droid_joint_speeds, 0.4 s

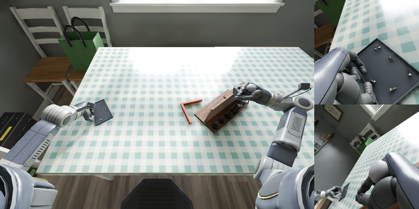R joints 58 42 -23 56 105 -103 3, 479 -330 181, -20 98 -5, 98 21 2, 0, tips 16 21 124, 21 27 114, 7 41 75, -10 38 74, -22 37 73. L joints 89 53 -99 104 34 -57 46, 473 339 8, 7 -16 -98, -94 -34 -1, 7, tips 17 -31 106, 18 -63 108, 6 -44 75, -9 -40 66, -21 -39 60. Torso joints 503. Base. Head 0 53. Camera 107 0 596, 60 0 -80, 0 -100 0

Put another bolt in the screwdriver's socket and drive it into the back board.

[0.00, 0.00, 0.00, -0.01, 0.00, 0.00, -0.01, 1.00, 0.000, 0.000, 0.000, 0.000, 0.000, 0.000, 0.000, 0.000, 0.000, 0.000, 0.000, 0.000, 0.000, 0.000, 0.000, 0.01, -0.01, -0.06, -0.04, -0.01, 0.07, -0.01, 0.92, 0.000, 0.000, 0.000, 0.000, 0.000, 0.000, 0.000, 0.000, 0.000, 0.000, 0.000, 0.000, 0.000, 0.000, 0.000, 0.003, 0.000, 0.000, 0.000, 0.00, 0.00]
